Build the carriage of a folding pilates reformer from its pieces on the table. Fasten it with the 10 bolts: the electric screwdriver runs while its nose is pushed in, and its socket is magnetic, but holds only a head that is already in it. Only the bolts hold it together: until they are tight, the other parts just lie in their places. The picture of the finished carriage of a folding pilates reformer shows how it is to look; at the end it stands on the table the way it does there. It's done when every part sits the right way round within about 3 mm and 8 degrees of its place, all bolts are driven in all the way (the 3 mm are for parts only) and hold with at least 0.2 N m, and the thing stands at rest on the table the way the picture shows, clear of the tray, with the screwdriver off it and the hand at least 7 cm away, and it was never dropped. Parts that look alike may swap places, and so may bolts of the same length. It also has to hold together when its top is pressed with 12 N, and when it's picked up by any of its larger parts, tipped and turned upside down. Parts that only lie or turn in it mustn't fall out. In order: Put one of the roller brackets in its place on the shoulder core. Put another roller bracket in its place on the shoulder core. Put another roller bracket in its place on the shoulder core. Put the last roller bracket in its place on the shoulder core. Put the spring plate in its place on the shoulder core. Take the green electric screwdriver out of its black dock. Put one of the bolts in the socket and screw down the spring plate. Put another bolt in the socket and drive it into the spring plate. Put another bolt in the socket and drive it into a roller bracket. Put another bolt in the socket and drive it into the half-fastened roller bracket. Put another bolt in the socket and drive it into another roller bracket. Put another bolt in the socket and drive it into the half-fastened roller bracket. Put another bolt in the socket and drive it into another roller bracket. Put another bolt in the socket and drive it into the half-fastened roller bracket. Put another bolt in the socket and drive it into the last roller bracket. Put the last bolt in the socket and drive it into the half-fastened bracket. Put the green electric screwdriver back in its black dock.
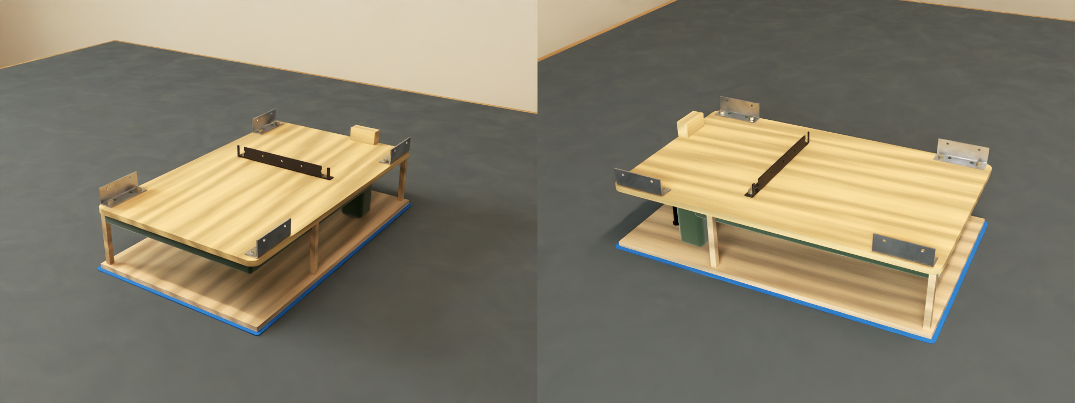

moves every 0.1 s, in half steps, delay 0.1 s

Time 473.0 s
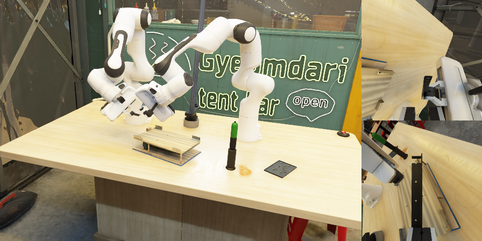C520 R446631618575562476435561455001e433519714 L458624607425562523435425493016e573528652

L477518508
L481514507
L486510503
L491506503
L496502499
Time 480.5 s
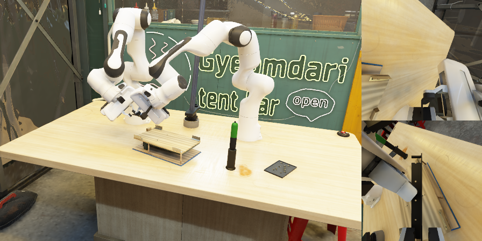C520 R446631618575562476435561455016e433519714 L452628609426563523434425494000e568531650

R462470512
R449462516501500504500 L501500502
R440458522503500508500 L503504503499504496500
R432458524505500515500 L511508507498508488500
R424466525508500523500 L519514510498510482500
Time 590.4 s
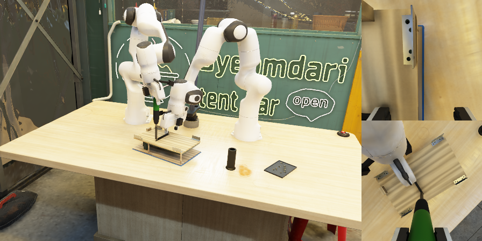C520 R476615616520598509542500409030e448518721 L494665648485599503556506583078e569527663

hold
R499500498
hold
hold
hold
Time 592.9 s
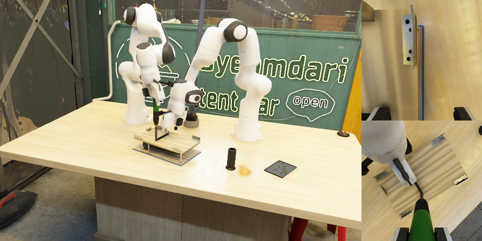C520 R475616617521598508542499409030e448518721 L494665648485599503556506583078e569527663

R502500495
R504500494501500502500
hold
R500500500
R498500505
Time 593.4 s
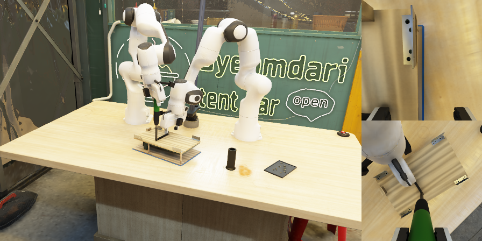C520 R476616616519598510542501409030e447519719 L494665648485599503556506583078e569527663

R496502506
R498502505
R499502498
R502502495
R502502493
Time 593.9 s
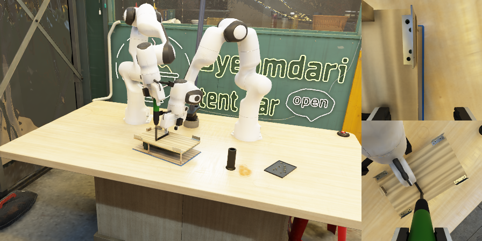C520 R476616616520598509542500409030e448518720 L494665648485599503556506583078e569527663

hold
R498502501
R496502506
R497502503
R500504500
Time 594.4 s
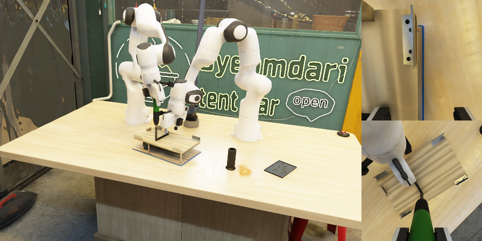C520 R476616616520598509542500409030e448518720 L494665648485599503556506583078e569527663

R501504497
R499506498
hold
R500506500
R500508500
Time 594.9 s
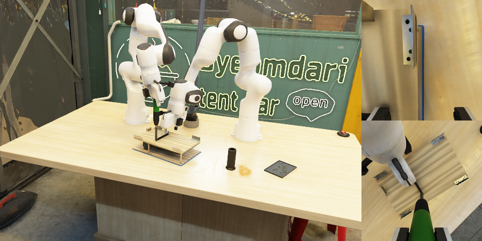C520 R476616616520598509542500409030e447519719 L494665648485599503556506583078e569527663

R500510500
hold
hold
hold
R497506499
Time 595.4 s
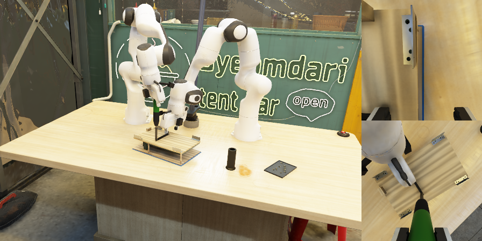C520 R476617616520598509542500409030e447519719 L494665648485599503556506583078e569527663

hold
R500506500
hold
hold
hold
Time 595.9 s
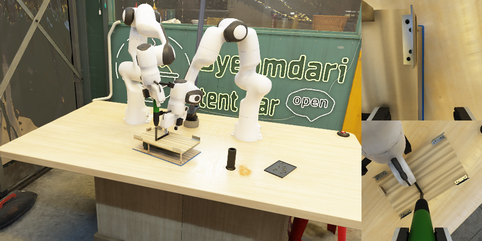C520 R476617616520598509542500409030e447519719 L494665648485599503556506583078e569527663

hold
R500508500
hold
hold
hold
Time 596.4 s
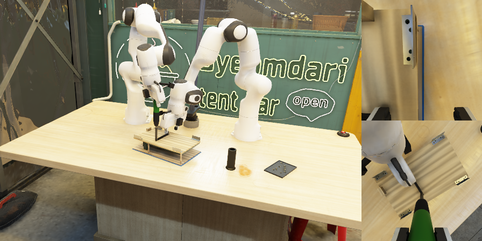C520 R476617616520598509542500409030e447519719 L494665648485599503556506583078e569527663

R497506499
hold
R498506501
hold
hold
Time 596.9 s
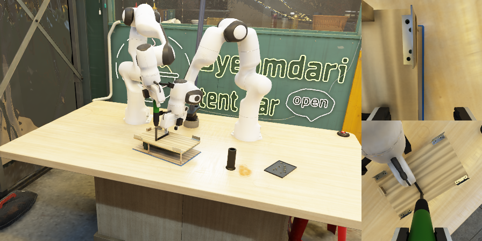C520 R476617616520597510542500409030e447519719 L494665648485599503556506583078e569527663

R500508500
hold
hold
hold
R500508500
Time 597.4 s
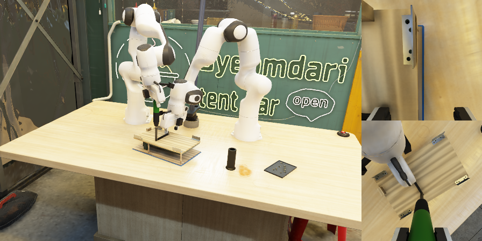C520 R476617616520598509542500409030e447519719 L494665648485599503556506583078e569527663

hold
hold
hold
hold
hold
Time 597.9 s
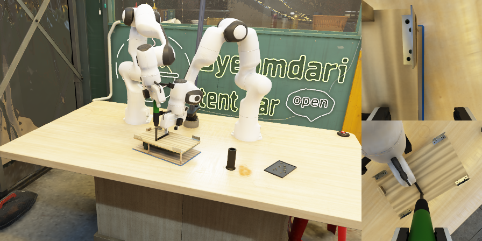C520 R476617616520598510543500410030e446519718 L494665648485599503556506583078e569527663

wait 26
L500502500
R498504501 L502496499
R498498501500500500500 L505484496
R498490501 L510474488501498497487
R497482499500500500500 L517466477499496498500
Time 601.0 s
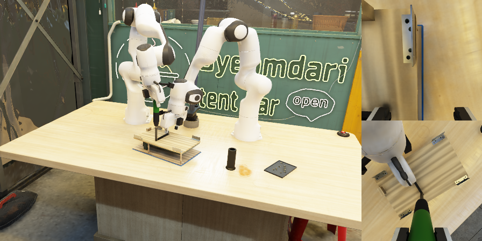C520 R476617616520598509542500409030e447519719 L494664648486599504556505583078e570527663

R497472499 L529462464499494498468
R496462499 L539458448499492498500
R496462501500500500500 L542460438501492496475
R496470501 L551466429500490494500
R498478501 L558470424500490494482
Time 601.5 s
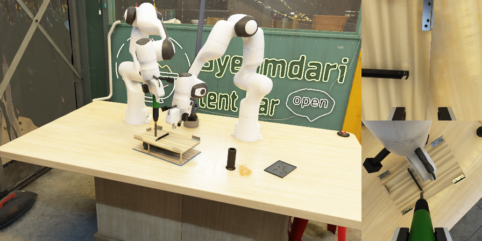C520 R475611616520598509542500409030e449518723 L501655639487599503553504585039e581521666

R498486501 L561472423500490494500
R500494500 L563472422500490494496
L568474424498490494500
L572476427498490494500
L576478432500490494500
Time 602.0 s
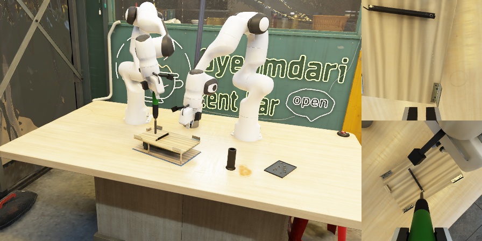C520 R475607616520597510542500409030e450518724 L519646617492600502544502590010e593518668

L577480436501490496500
L577480436499492496500
L579480435499492496500
L580482439498492494500
L581492447498492494500
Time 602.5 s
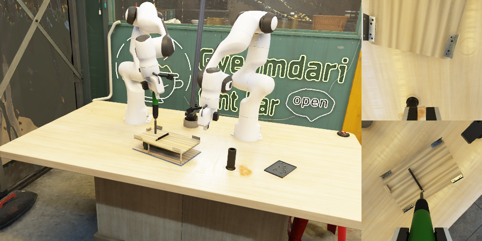C520 R475607616520597509542500409030e450518724 L539641600496600501537501593010e601517670

L584502455499492496500
L585510459501492496500
L587516464501492496500
L592520471498494494500
L595522474498492494500
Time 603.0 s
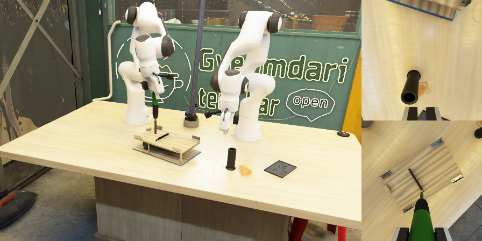C520 R475607616520597509542500409030e450518724 L562641588499600501531500595010e605517669

L594522477499492496500
L593524475499492496500
L595526474499492496500
L596528478500492494500
L596528484498492494500
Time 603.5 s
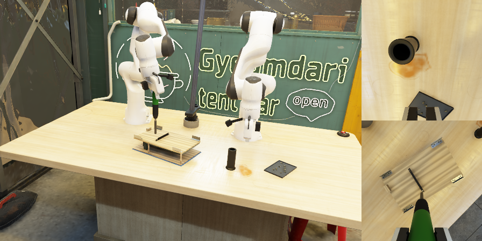C520 R475607616520597509542500409030e450518724 L587648582502600500524499597010e607518665

L595528493498492494500
L596530500498490494500
L596534508500490494500
L598536513501490496500
L594536513499492496500
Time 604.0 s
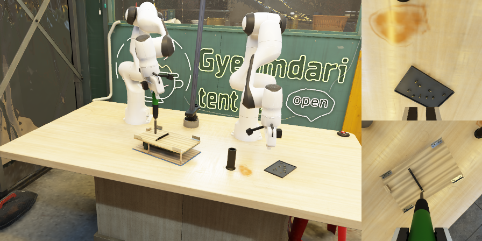C520 R475607616520597509542500409030e450518724 L610654580506600500517499598010e608519657

L587536511498492494500
L574538510500492494500
L560538508499492496500e492520448
L540536505
L524530502499498498500
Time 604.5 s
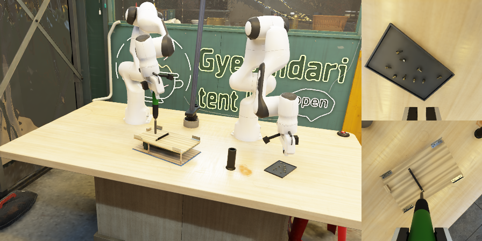C520 R475607616520597509542500409030e450518724 L634665584509600500509499600010e609523646

L513522500
L504516499
hold
hold
hold
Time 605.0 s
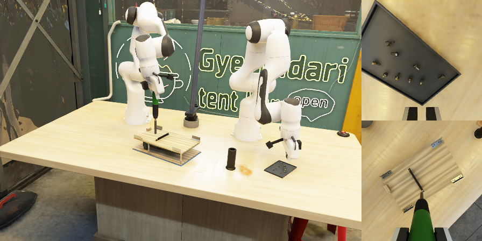C520 R475607616520597509542500409030e450518724 L637670585510600500508499600010e609526639

hold
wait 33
L500506500500504500500
L500512500500510500500
L498520501500520500500
L499524498499526498500
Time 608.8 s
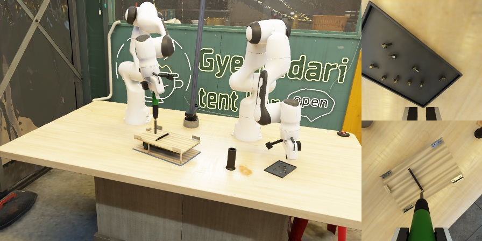C520 R475607616520597509542500409030e450518724 L637672584510599499514499599010e609527638

L499528498500524500500
L499528498500518500500
L500522500500512500500
L500518500
L502512499
